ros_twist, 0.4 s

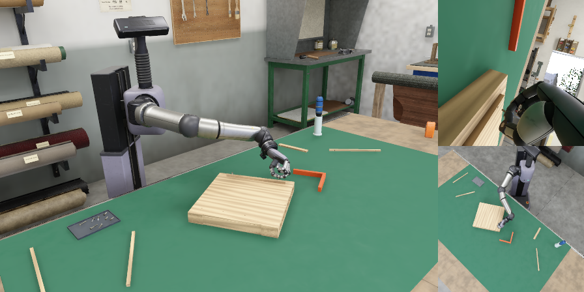R 645 -350 63, -18 -75 -63, 97 -25 2, 0, tips 15 34 90, 16 45 91, 5 37 58, -8 35 51. Base. Camera 589 -1514 654, -13 92 -37, 99 12 -4

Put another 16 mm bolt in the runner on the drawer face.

twist: {linear: {x: 0.001, y: 0.002, z: 0.001}, angular: {x: -0.47, y: 0.09, z: 0.01}}
gripper: {position: 0.000}
thumb: {thumb_x: 0.000, thumb_y: 0.000, thumb_z: 0.000}
index: {index_x: 0.000, index_y: 0.000, index_z: 0.000}
middle: {middle_x: 0.000, middle_y: 0.000, middle_z: 0.000}
ring: {ring_x: 0.000, ring_y: 0.000, ring_z: 0.000}
cmd_vel: {linear: {x: 0.000, y: 0.000}, angular: {z: 0.000}}
